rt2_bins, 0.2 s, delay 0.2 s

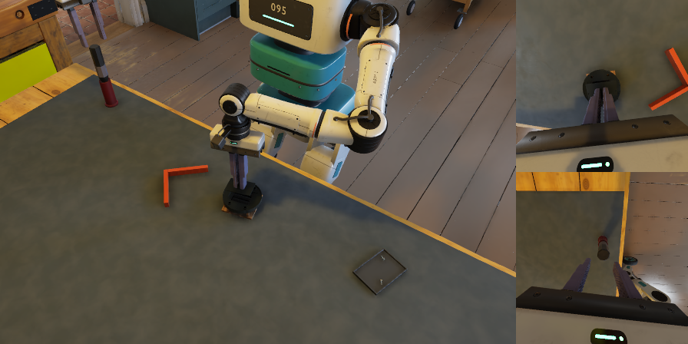R 373 -552 261, 0 7 -100, -100 10 1, 55. L 449 101 88, 6 7 -100, 32 -95 -5, 7. Base. Camera 1030 609 930, -55 -42 -72, -61 79 0

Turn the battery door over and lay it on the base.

0 128 126 128 127 128 126 146 128 128 126 128 128 128 255 128 128 128
